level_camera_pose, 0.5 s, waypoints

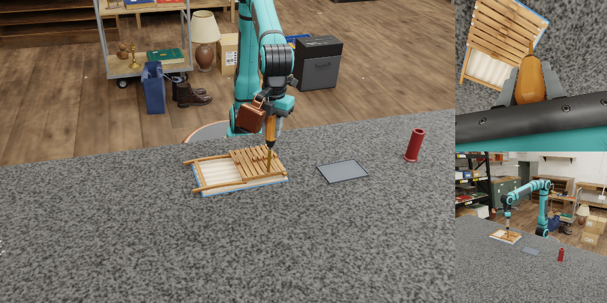R 132 663 1025, 1 100 0, 85 -1 -52, 31. Base. Camera 855, 0 58 81, 100 0 0
R533666506501600500585499448031 B500500500

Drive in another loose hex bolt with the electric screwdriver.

R533666505500600500599500484000
